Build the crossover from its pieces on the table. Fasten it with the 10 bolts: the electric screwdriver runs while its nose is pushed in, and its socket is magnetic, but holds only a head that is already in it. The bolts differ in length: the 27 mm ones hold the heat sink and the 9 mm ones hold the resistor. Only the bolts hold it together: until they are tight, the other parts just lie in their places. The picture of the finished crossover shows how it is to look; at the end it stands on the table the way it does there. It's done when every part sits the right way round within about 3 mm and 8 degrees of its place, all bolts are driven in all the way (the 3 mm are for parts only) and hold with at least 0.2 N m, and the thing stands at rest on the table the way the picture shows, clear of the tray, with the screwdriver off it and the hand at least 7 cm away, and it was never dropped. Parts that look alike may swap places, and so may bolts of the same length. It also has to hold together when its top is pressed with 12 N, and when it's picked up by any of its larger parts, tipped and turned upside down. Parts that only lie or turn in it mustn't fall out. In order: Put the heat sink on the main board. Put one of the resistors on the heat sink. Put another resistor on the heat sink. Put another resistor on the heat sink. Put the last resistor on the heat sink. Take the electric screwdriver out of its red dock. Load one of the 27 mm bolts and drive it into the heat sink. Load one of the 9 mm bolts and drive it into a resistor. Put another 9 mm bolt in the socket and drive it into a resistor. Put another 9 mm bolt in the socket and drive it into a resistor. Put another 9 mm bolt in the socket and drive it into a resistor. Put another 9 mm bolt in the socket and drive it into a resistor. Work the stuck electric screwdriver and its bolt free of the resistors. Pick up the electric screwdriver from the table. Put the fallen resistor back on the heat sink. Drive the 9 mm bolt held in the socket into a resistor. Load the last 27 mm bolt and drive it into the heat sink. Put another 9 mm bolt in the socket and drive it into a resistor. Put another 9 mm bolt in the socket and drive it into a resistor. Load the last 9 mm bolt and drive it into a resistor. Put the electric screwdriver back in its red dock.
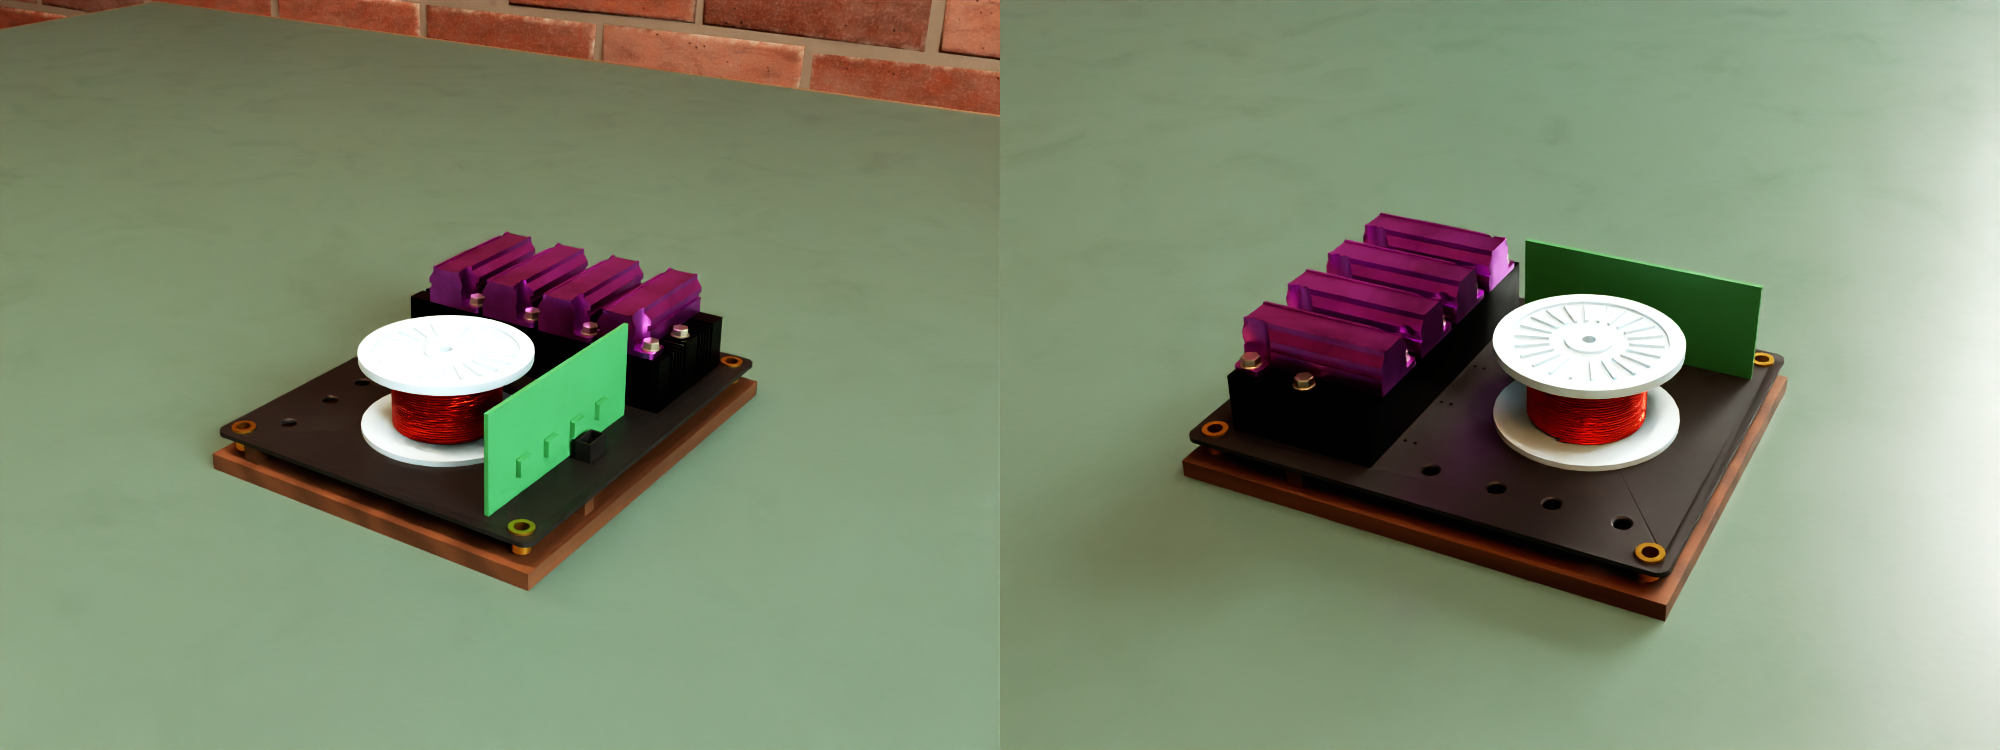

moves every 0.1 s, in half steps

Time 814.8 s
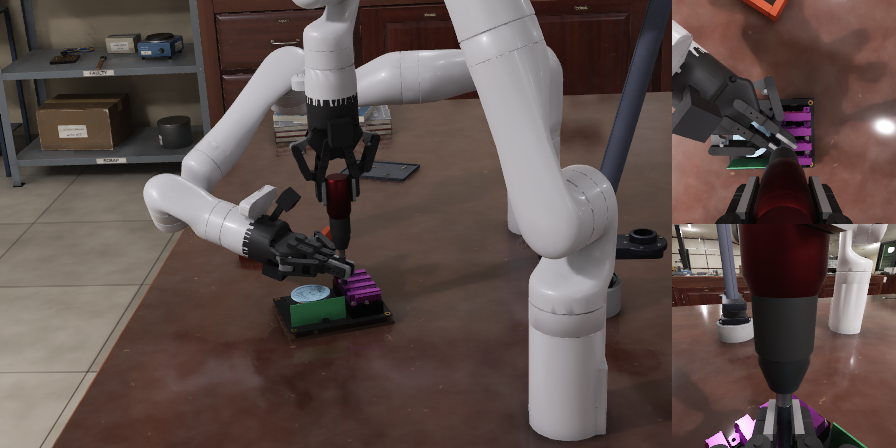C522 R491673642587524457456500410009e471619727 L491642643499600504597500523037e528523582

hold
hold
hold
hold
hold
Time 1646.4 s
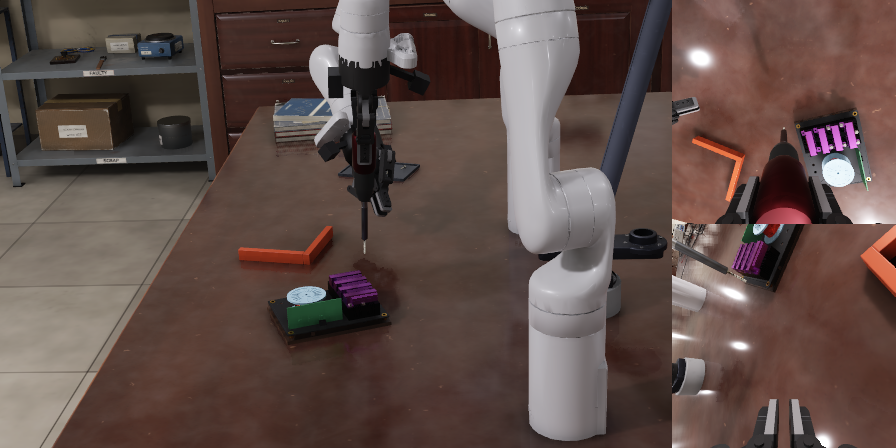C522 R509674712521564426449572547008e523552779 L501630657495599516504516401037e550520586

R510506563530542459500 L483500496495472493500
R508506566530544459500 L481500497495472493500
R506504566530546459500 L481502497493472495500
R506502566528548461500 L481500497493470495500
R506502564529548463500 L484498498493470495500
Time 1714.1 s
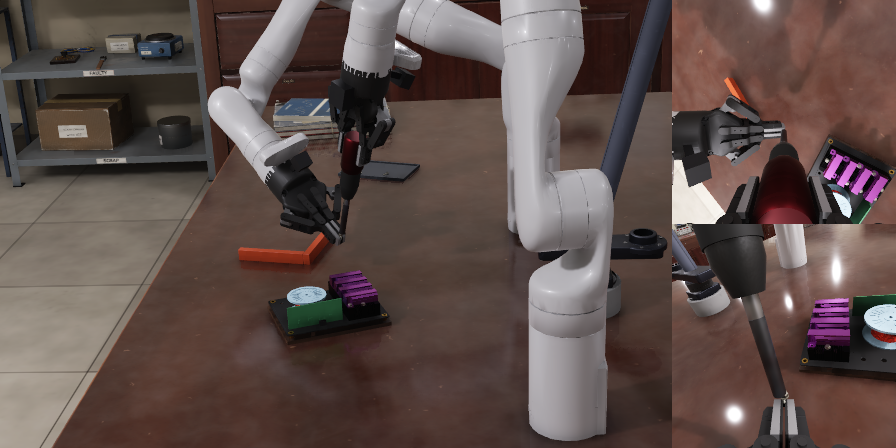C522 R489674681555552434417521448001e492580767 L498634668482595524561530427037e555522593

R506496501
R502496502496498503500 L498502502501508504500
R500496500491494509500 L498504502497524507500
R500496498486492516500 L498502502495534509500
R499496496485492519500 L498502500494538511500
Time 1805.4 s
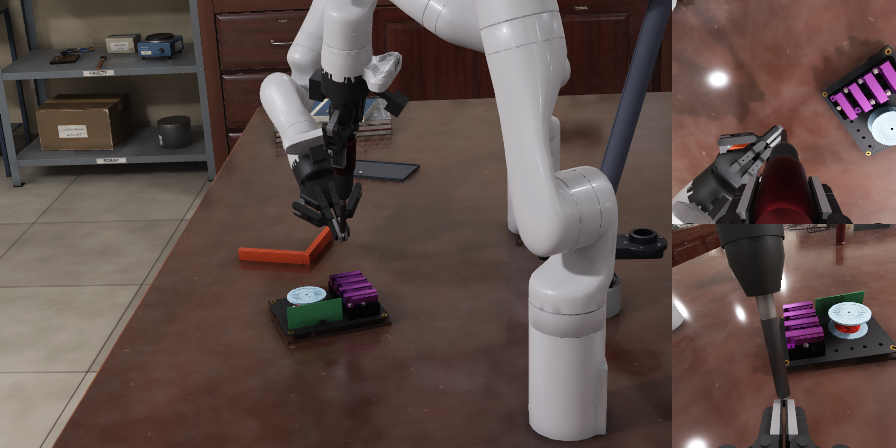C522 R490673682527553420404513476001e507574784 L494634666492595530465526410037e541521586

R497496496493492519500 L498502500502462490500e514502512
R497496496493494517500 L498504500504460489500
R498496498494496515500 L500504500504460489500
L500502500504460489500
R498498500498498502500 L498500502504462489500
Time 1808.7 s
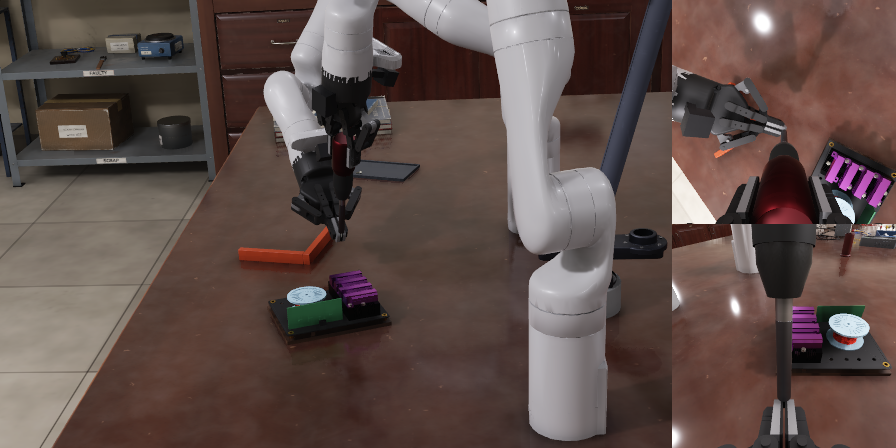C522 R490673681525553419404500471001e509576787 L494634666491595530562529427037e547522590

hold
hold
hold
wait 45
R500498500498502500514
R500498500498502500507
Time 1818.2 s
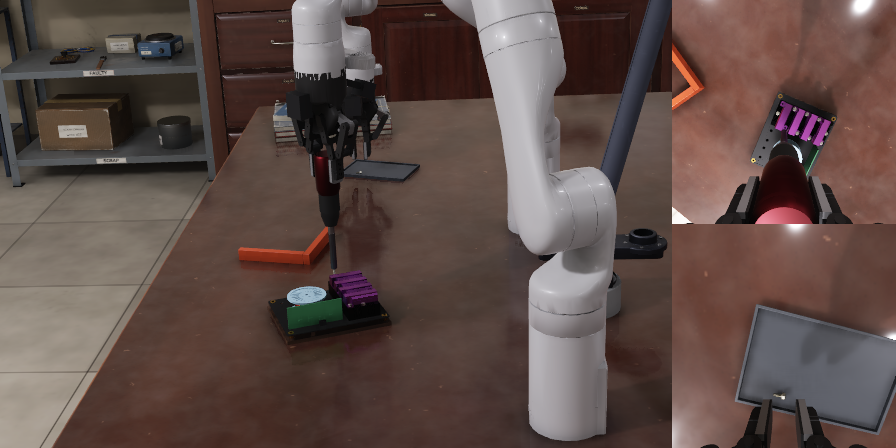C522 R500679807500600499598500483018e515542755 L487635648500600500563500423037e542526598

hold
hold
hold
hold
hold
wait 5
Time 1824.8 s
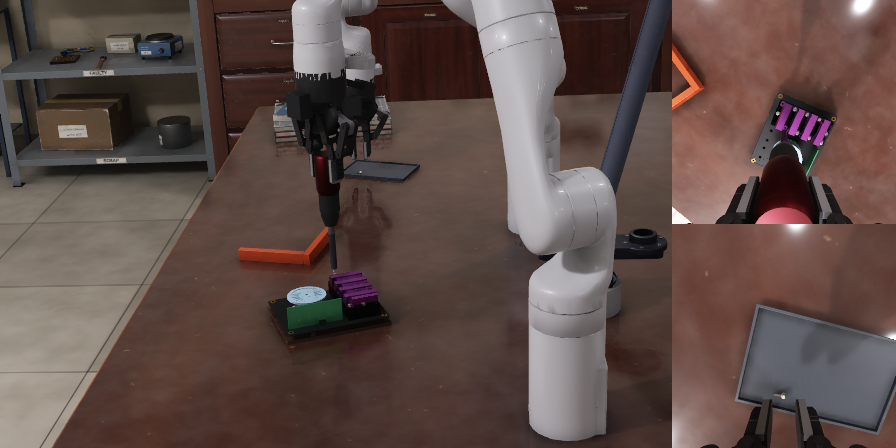C522 R500679807500600499598500483018e515542754 L487635648500600500563500423037e542526598

hold
hold
hold
hold
hold
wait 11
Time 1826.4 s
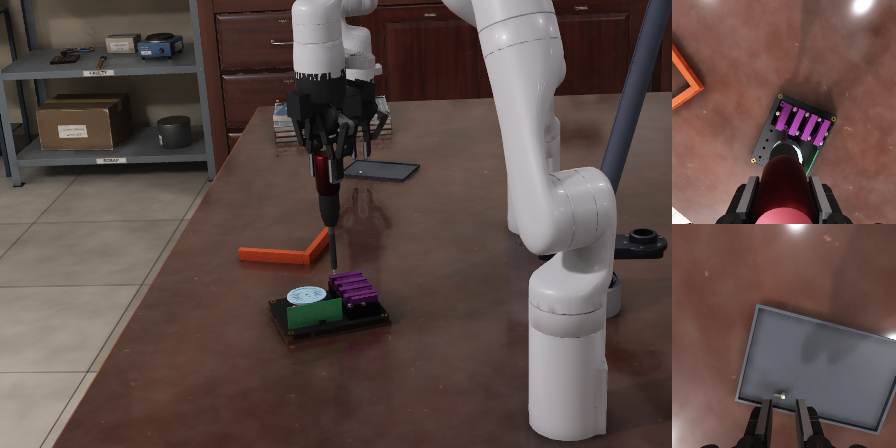C522 R500679807500600499598500483018e515542754 L487635648500600500563500423037e542526598

hold
hold
hold
hold
hold
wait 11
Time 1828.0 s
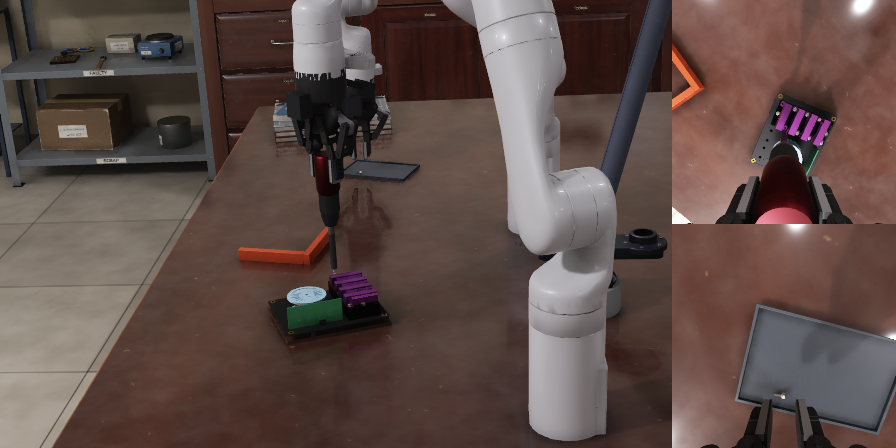C522 R500679807500600499598500483018e515542754 L487635648500600500563500423037e542526598

hold
hold
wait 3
R498512500500502500500 L500506500
R492528501500508500500 L502516498
R494538501500508500500 L501522496
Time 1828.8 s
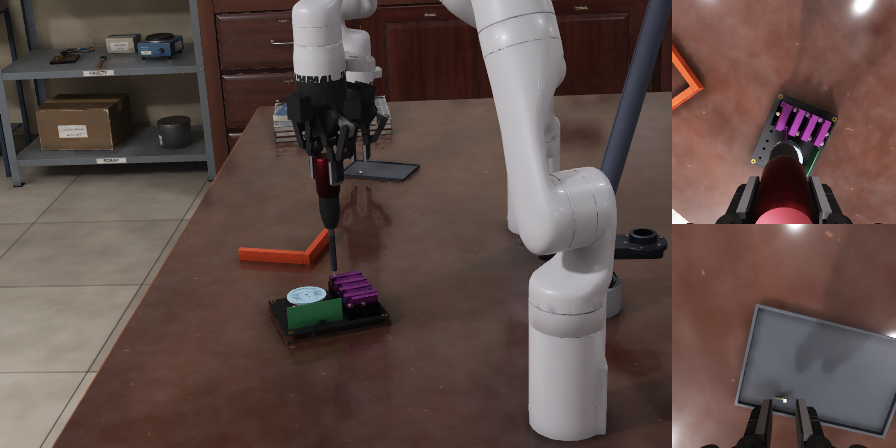C522 R500681807500600499598500481018e513544755 L487636648500600500563501423037e542526599

R496530503 L499520496
R500522500 L500510498
R500516500 L500504500
R500510500
hold
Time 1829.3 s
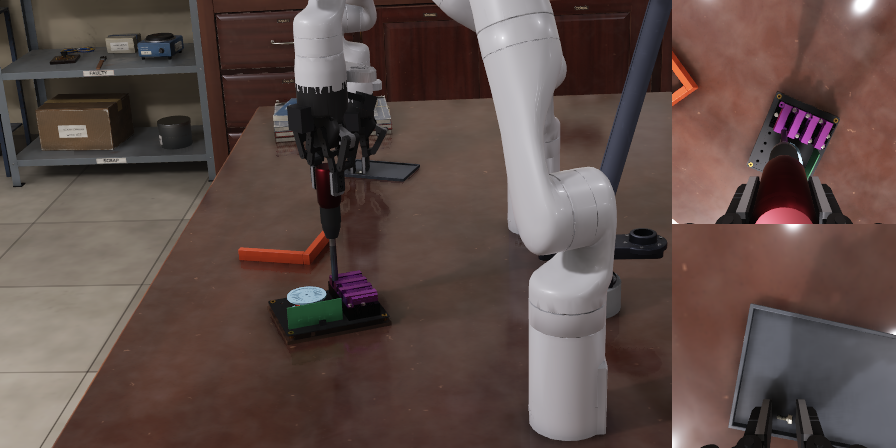C522 R499687807500600499598500479018e511547758 L487639647500600500563501423037e541526599

hold
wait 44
L500502500
L500506500
L502506500
hold
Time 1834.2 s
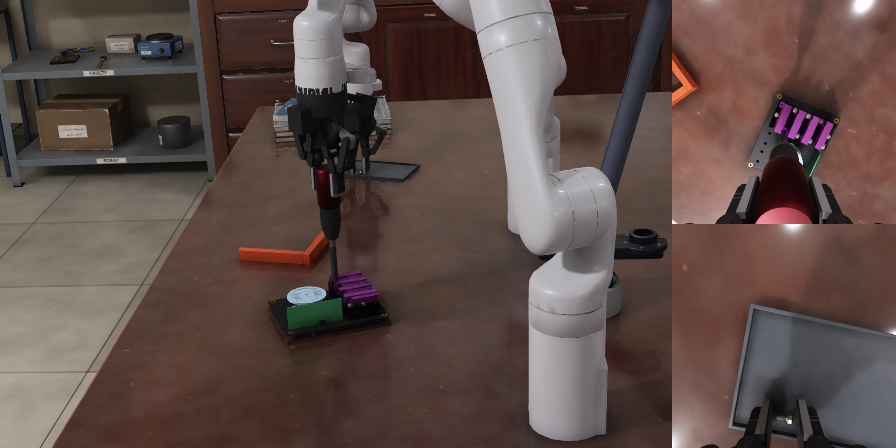C522 R499687807500600500598500479018e511547758 L487640647500600500563501423037e541527600

hold
hold
L500504500500500498500
hold
hold
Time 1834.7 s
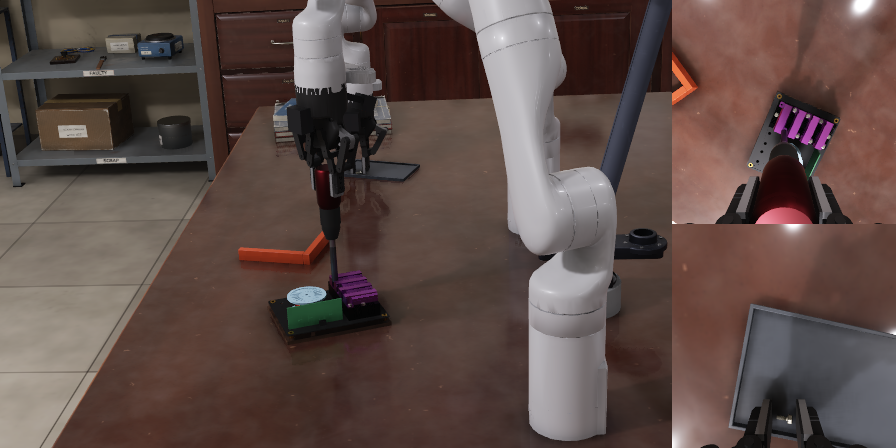C522 R499687807500600500598500479018e511547758 L487640647500600500563500423037e541527600

hold
hold
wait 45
L504502499
hold
hold
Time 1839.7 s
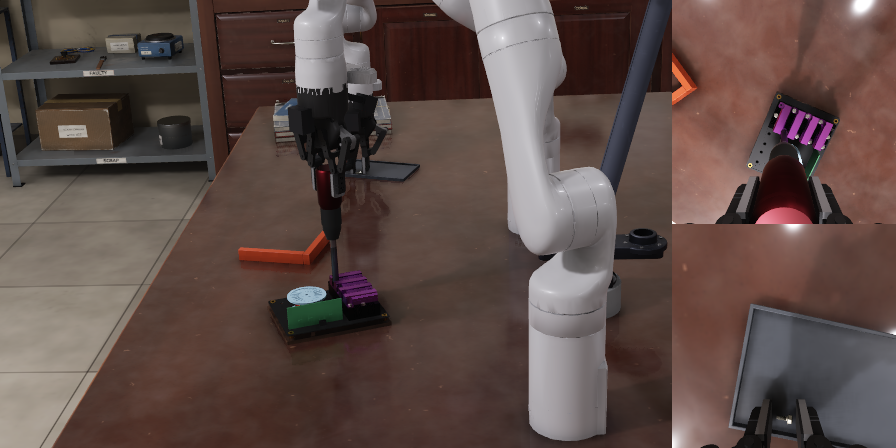C522 R499687807500600500598500479018e511547758 L487640647500600500563500423037e541527600

hold
hold
hold
hold
L500498500
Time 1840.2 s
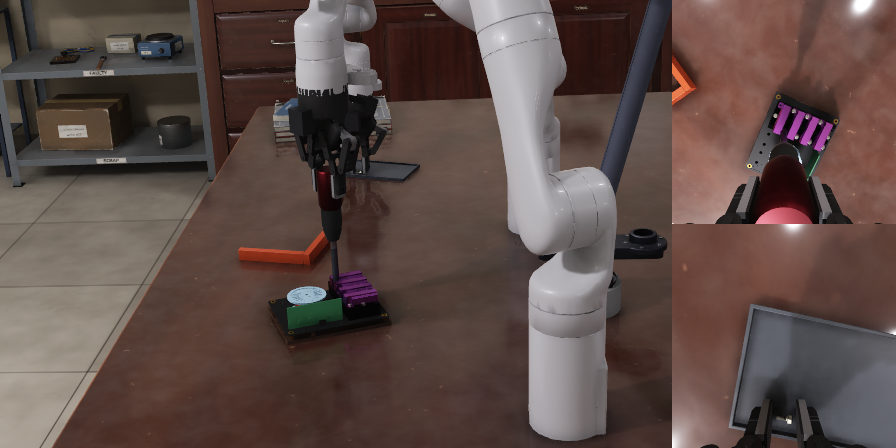C522 R499687807500600500598500479018e511547758 L487641647500600500563500423037e541527600

hold
hold
hold
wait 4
L502500500
L500504500
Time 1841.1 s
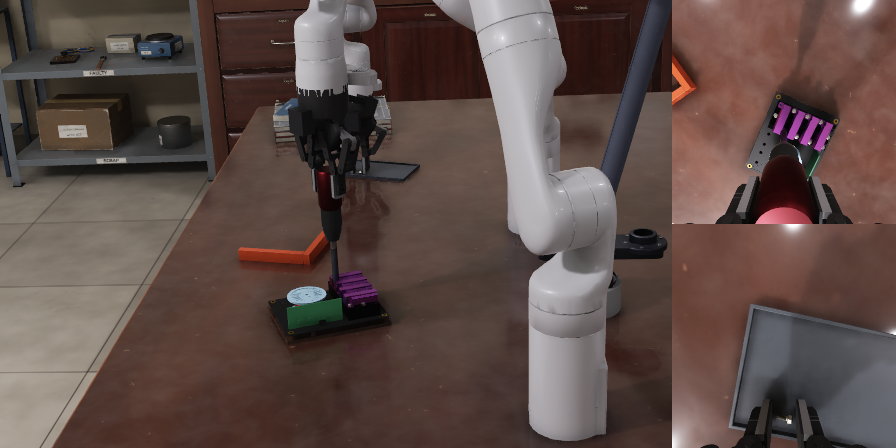C522 R499687807500600500598500479018e511547758 L487641647500600500563500423037e541527600

L500506502
hold
hold
hold
L502502500502500498500
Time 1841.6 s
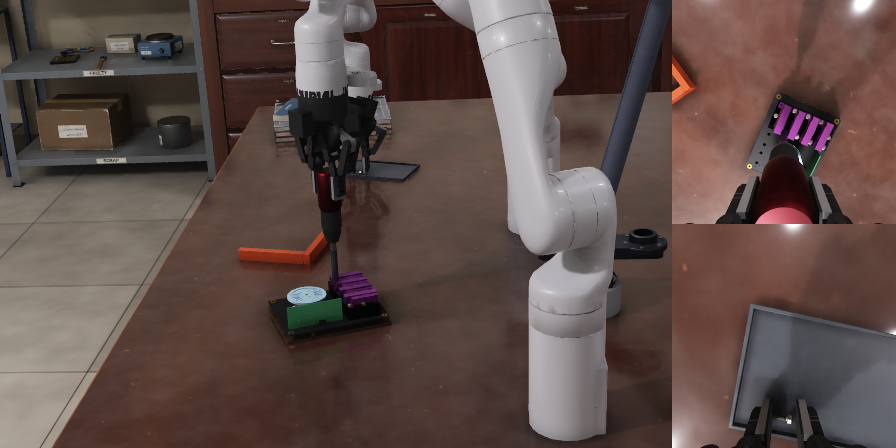C522 R499687807500600500598500479018e511547758 L487641647500600500563500423037e541527600

hold
hold
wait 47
L500502500
L500504498
L500506498
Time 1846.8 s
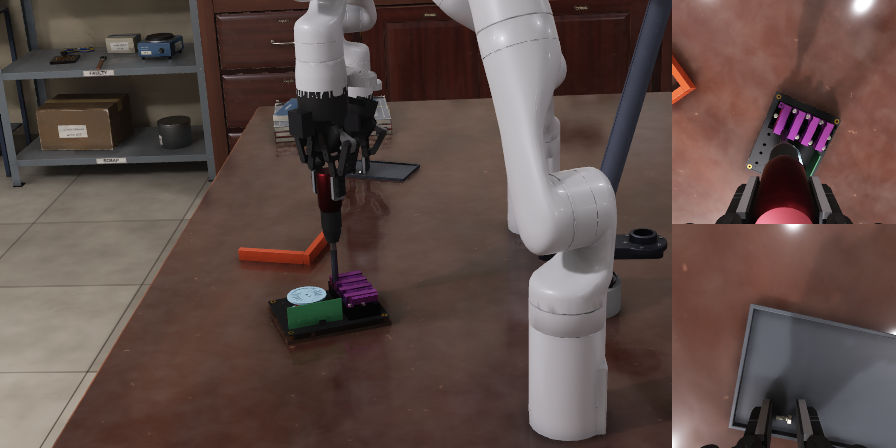C522 R499687807500600500598500479018e511547758 L487641647500600500563500423037e541527600

L502510498
L502510498
L502510498
L501510496
hold
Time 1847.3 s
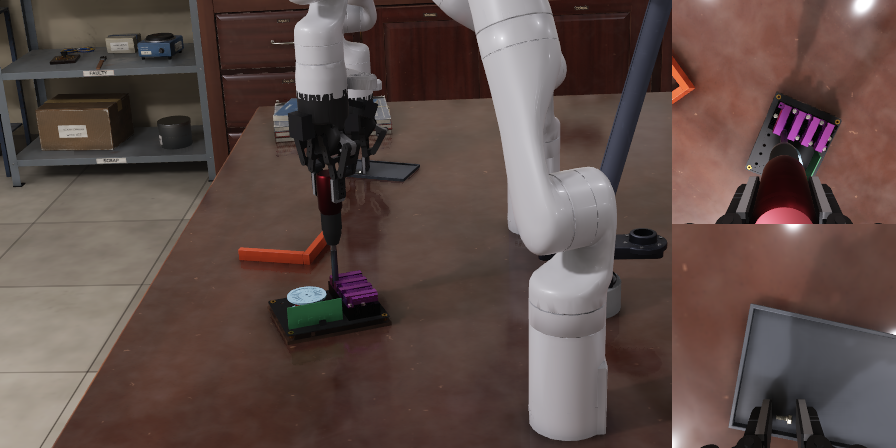C522 R499687807500600500598500479018e511547758 L487642647500600501563501423037e541527600

L502510498
hold
hold
hold
hold
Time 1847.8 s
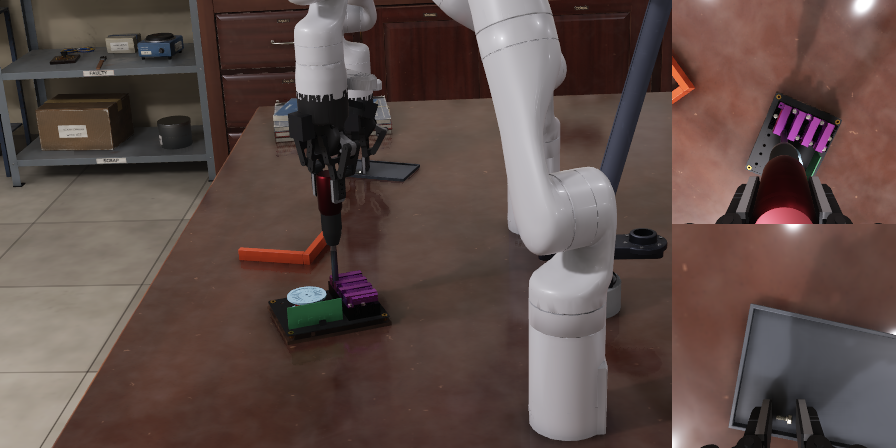C522 R499687807500600500598500479018e511547758 L487642647500600501563501423037e541527600

hold
L502504500
L500500500
L500498500
L500498500
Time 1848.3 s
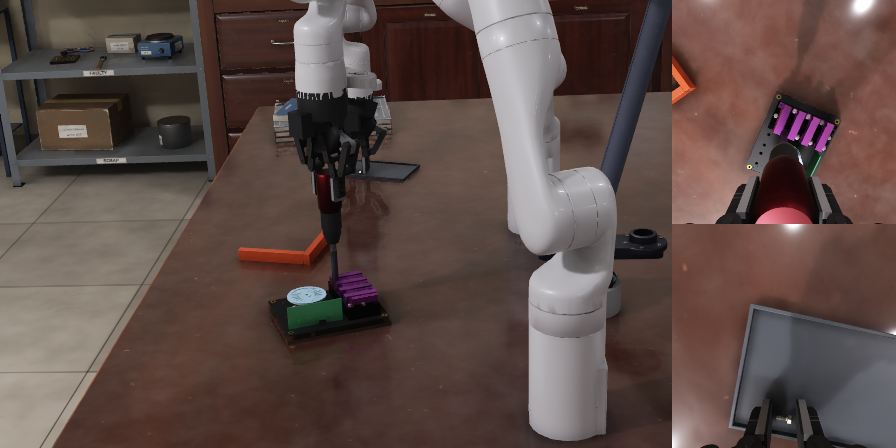C522 R499687807500600500598500479018e511547758 L487642647500600500563500423037e541527600

hold
hold
hold
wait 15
L500502500
L500506500
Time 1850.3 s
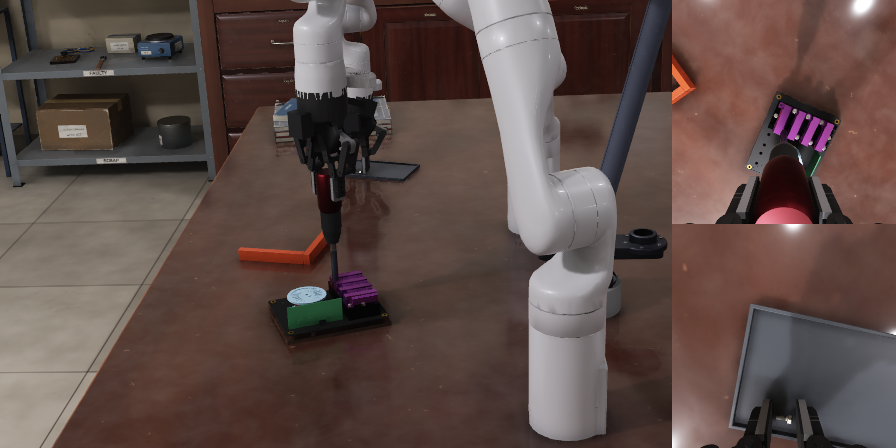C522 R499687807500600500598500479018e511547758 L487642647500600501563500423037e541527600

L500512500
L500514500
L502512500
hold
L502510500
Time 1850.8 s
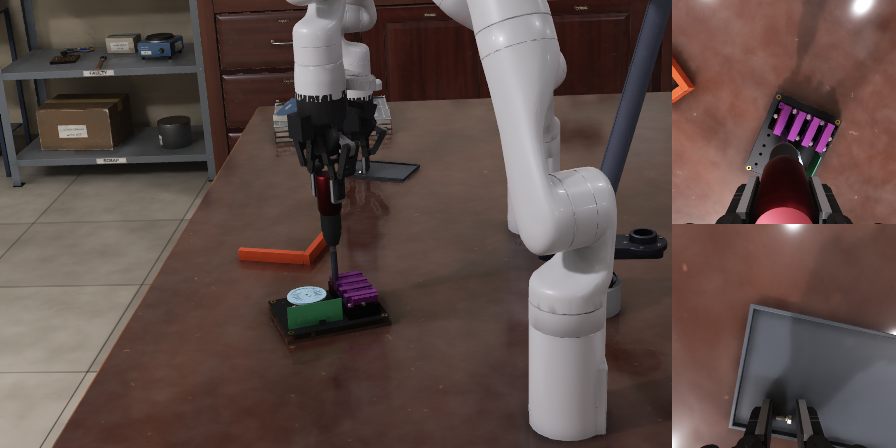C522 R499687807500600500598500479018e511547758 L487642647500600500563500423037e540527601

hold
hold
L502510500
L502514500
R500502498500500500492
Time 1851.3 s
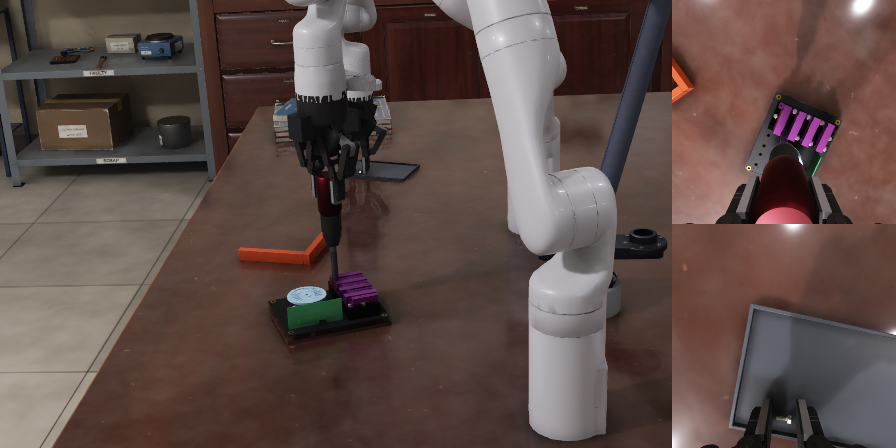C522 R499687807500600500598500479018e511547758 L487643647500600500563500423037e540527601

L500514500
L502516500
hold
L502516500
R504502501
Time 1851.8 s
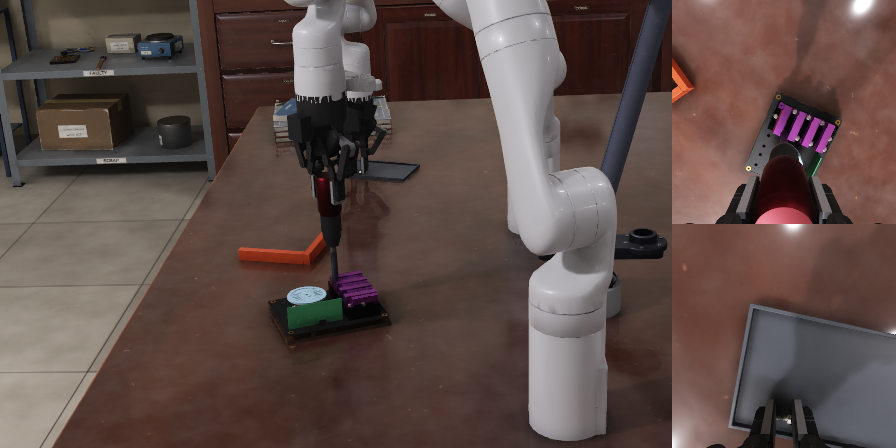C522 R499687807500600500598500479012e511547758 L487643647500600500563500423037e540527601

R509502505
R516500510 L502518500
R518500511
R513500508
R505500503500500500506
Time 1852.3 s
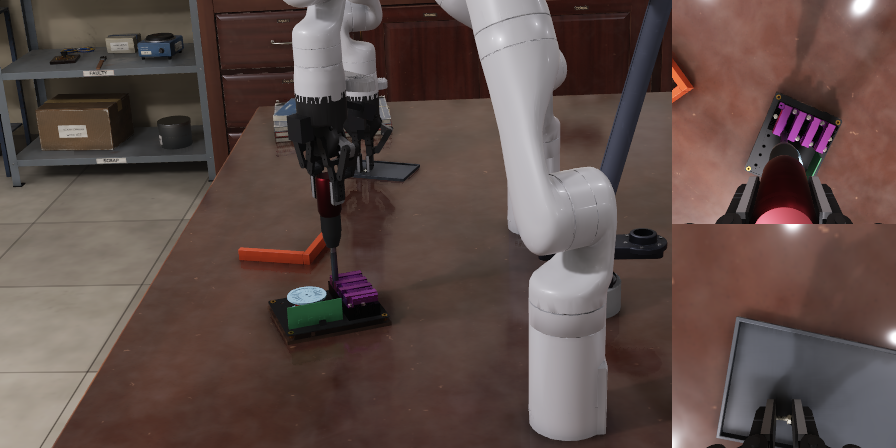C522 R502687809500600499598500479012e513547759 L487643647501600500563500423037e540527601

R500500502
hold
hold
hold
R500496500
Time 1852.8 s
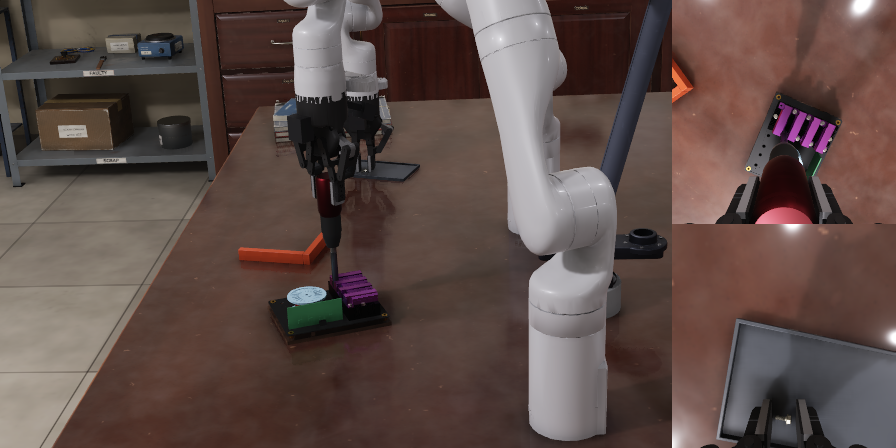C522 R502687809500600500598500479018e513547760 L487643647500600500563500423037e540527601

R500492500500502500491
R498486500500508500500
R498482498500516500500
R498482500500530500500
R498486500500542500500
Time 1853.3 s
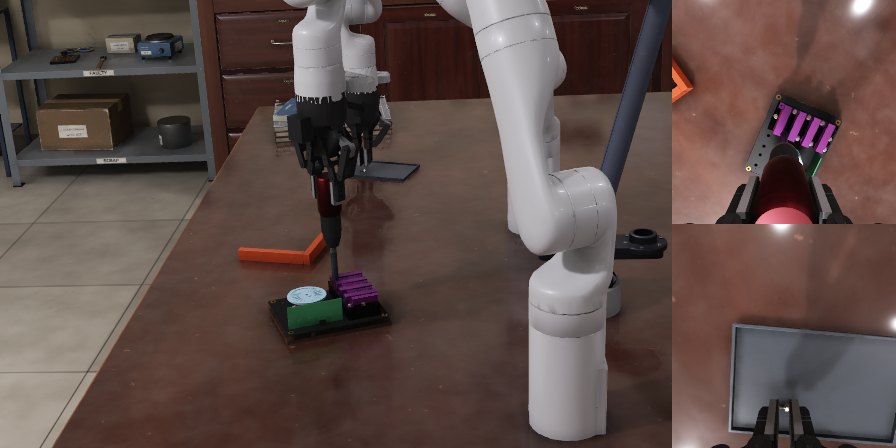C522 R502683809500600500593500463008e512545757 L487643647500600500563500423037e540527601

R498490498500550498500
R498492500500554498500
R496494501500558500500
R496496501500558500500
R496496499500558500500
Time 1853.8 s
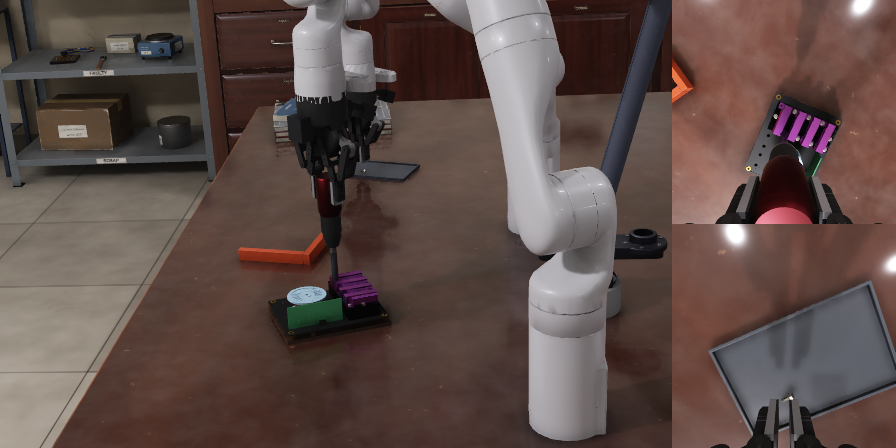C522 R501681809500600500563500422008e508547752 L487643647500600500563500423037e540527601

R496496501500558500500
R496496499500558500500
R495496497500558500500
R496496499500558500500
R496496499498558500500
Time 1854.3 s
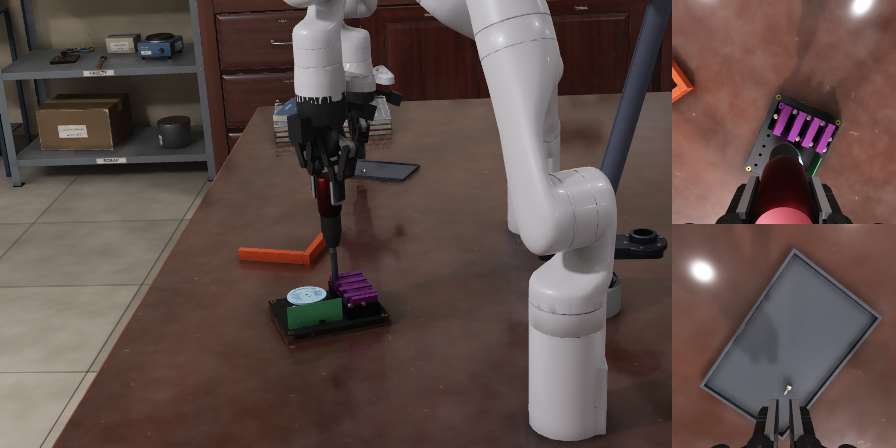C522 R500680808500600500515500401008e502551747 L487643647500600500563500423037e540527601

R496496501500554500500e478520485
R496494501500548500500
R498498500500538500500
R498498502500526500500
R498500500498514500500
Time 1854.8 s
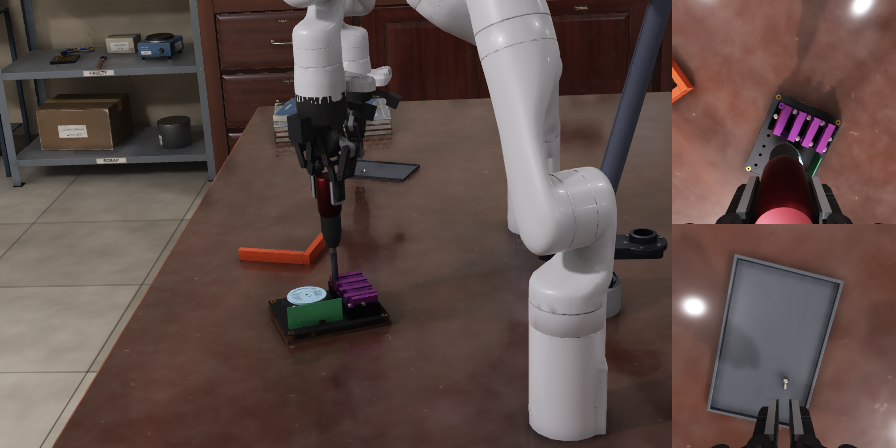C522 R499679809500600500480500402008e498554744 L487643647500600500563500423037e540527601

hold
hold
hold
R500500500
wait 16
R498512498
R493528497
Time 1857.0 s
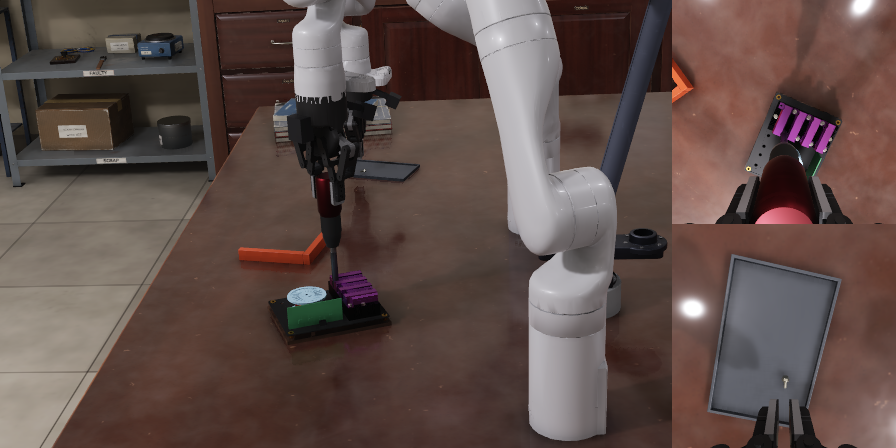C522 R499680809499600500479499402008e498555745 L487643647500600500563500423037e540527601

R495538497
R498532500
R500522500
R500516498
R500510500
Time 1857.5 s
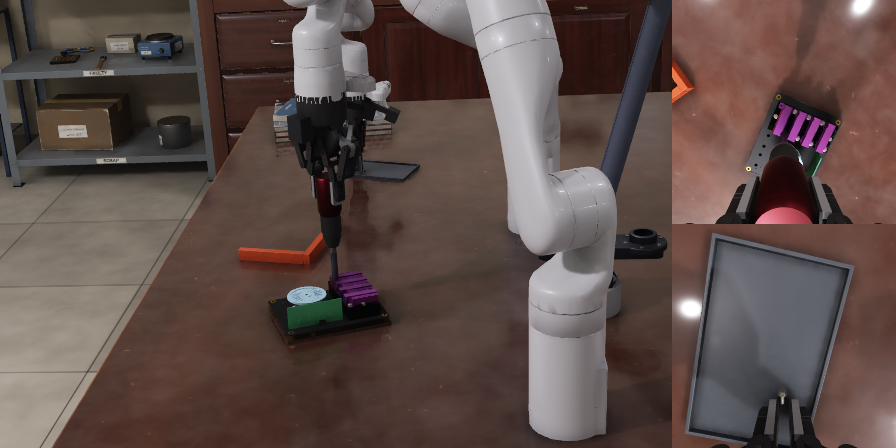C522 R499687808500600499479499402008e495559747 L487643647500600500563500423037e540527601

hold
hold
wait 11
R500504500502500500492
hold
hold
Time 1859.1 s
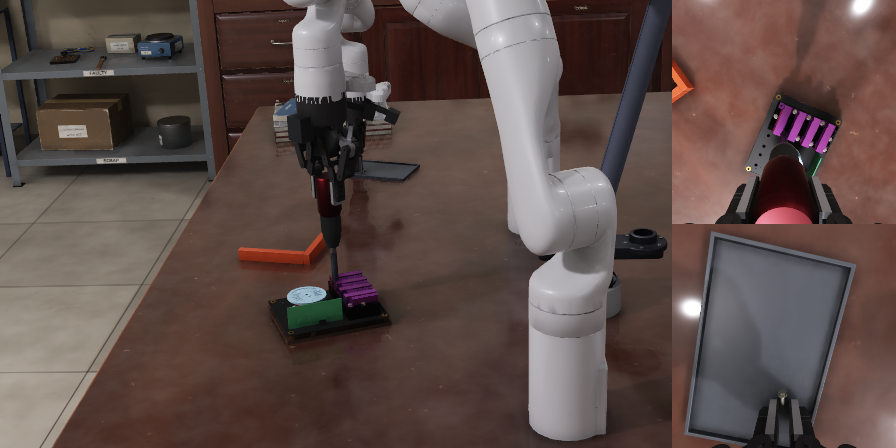C522 R499687808500600500479500402001e495559746 L487643647500600500563500423037e540527601

hold
hold
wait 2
R500496500
R500486502
R498474502
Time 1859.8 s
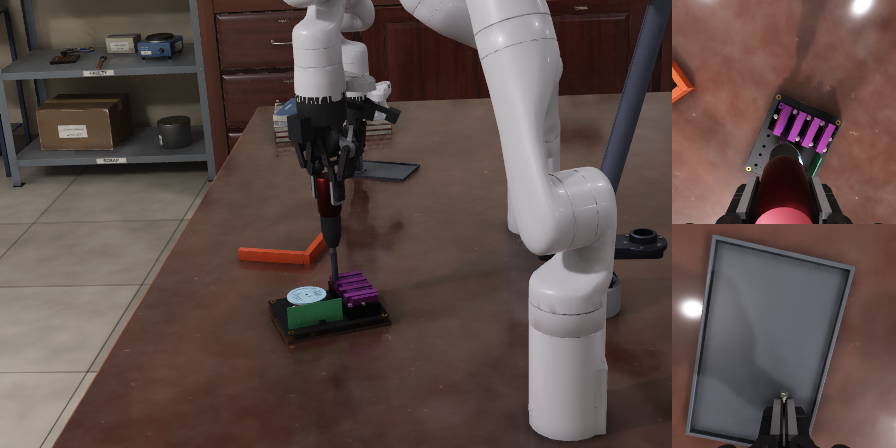C522 R499686808500600500479500402001e496558746 L487643647500600500563500423037e540527601

R498468502
R500478500
R500490500
hold
hold
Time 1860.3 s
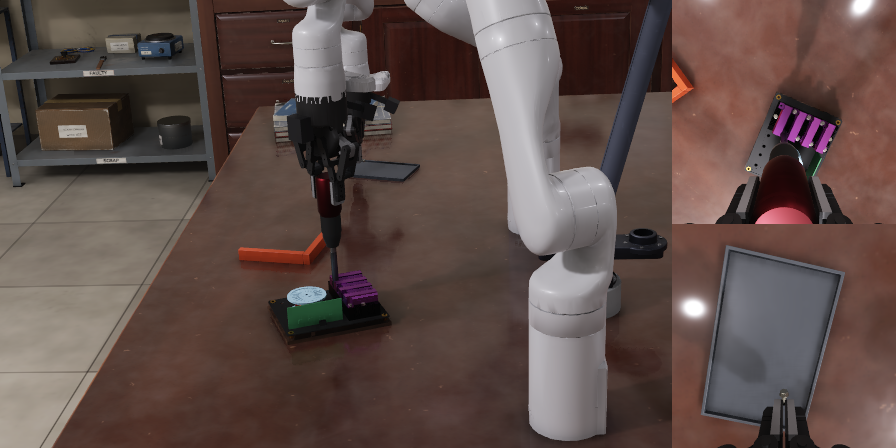C522 R499682808500600500479500402001e497556745 L487643647500600500563500423037e540527601

R500500500
hold
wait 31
R499500496498498500500
R498500486498490498500
R495498468497478496500
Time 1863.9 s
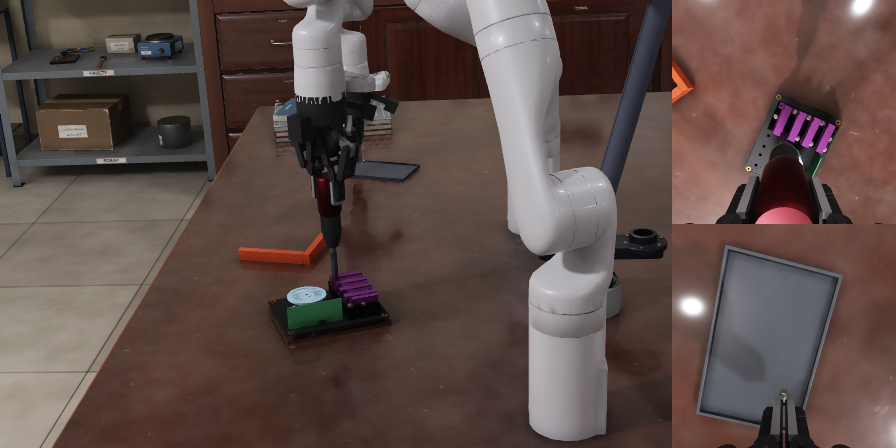C522 R498682807500600499484499401001e497555744 L487643647500600500563500423037e540527601

R490498445497462496500 L502518498
R487498429495450495500
R485496415493440493500
R484494407491432493500
R481492404491430495500
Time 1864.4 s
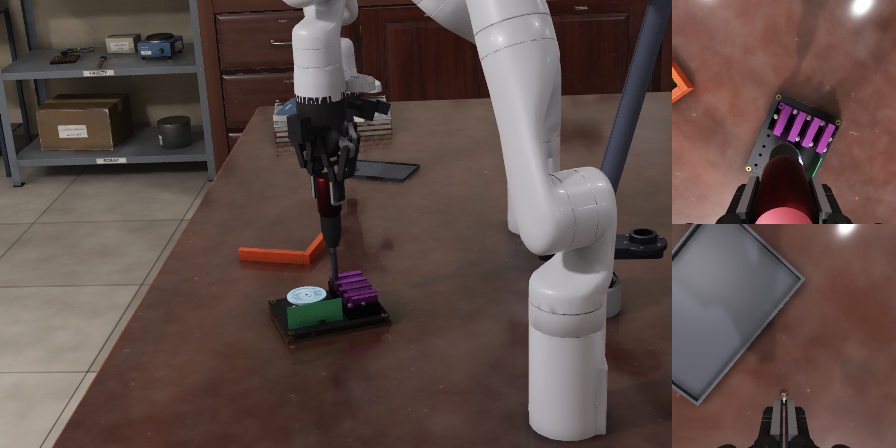C522 R495681786506600495534493406001e500549734 L487643647501600500563500423037e540527601

R481492404489430496500 L502518500
R481492402487430494500
R483494403487430496500e511484456
R486494405485432496500
R486494405484432498500
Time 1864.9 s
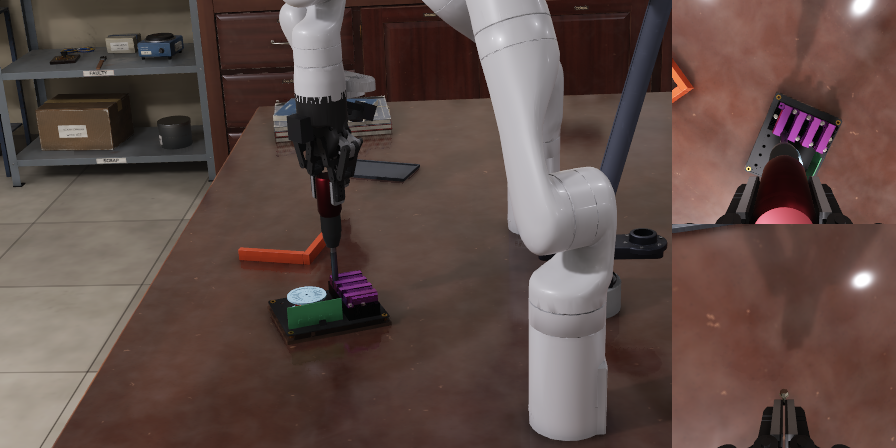C522 R490679761515598490582482446001e504543722 L487643647501600500563500423037e540527601

R484494405484432498500
R484494405482432499500
R482494406480432501500
R482494410480432501500
R484496407480434501500
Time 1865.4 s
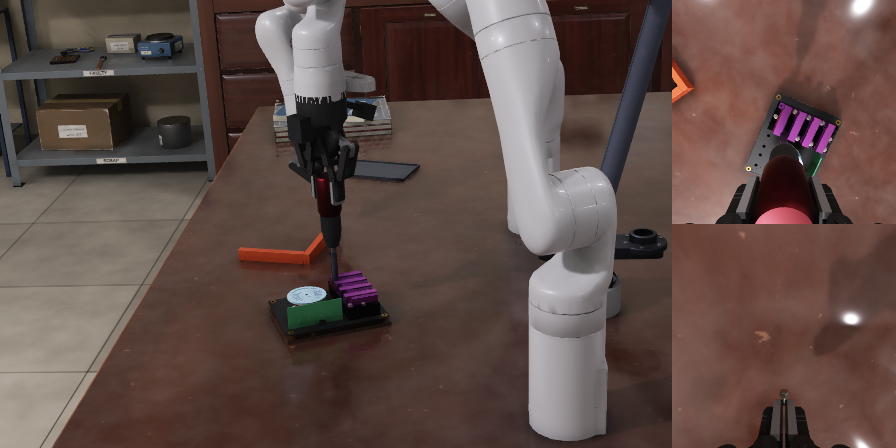C522 R486677737523596485597478508001e507540716 L487643647501600500563500423037e540527601

R484496407478434503500
R480496406476434504500
R481494404474434504500
R481494402474434504500
R483494401475436506500
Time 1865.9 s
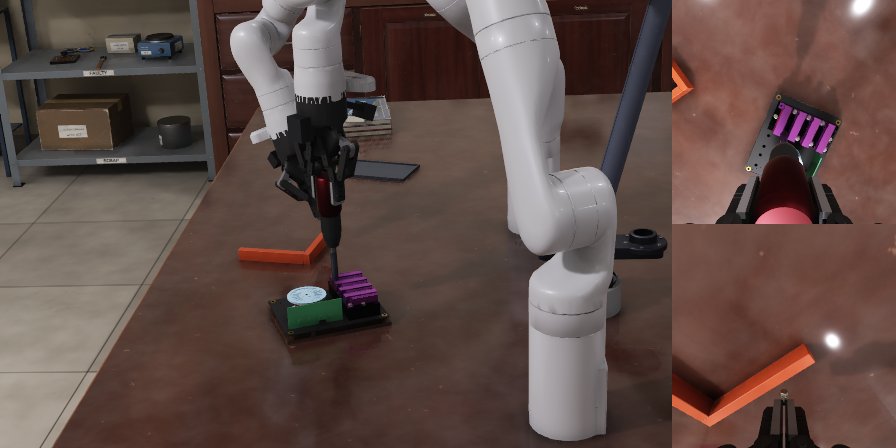C522 R481676711530593480575490566001e507541713 L487643647501600500563500423037e540527601

R483494401473436506500
R483494403471436506500
R484494405471436506500
R485496403469438507500
R483494403467438509500
